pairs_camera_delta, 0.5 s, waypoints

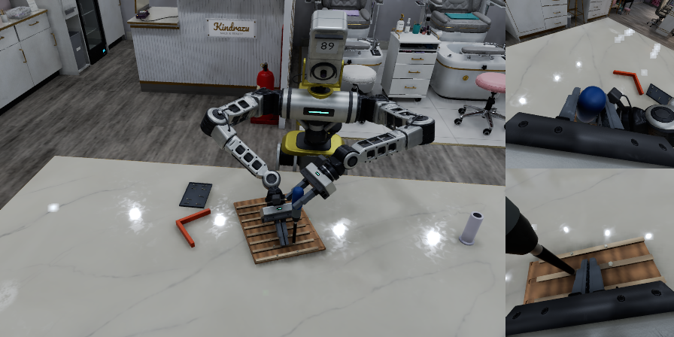R 103 239 1258, 19 96 -20, -96 15 -22, 2. L 122 97 1162, -77 63 0, -42 -52 75, 34. Base. Camera 940, 0 -82 -57

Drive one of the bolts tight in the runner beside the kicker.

R: position x=-1 y=+3 z=+3 rotation rx=+0.5 ry=+0.0 rz=+0.1 grip=+4 | L: position x=+0 y=+4 z=+2 rotation rx=-0.1 ry=+0.1 rz=-0.1 grip=-34 | base forward=+0 left=+0 turn_left=+0.0
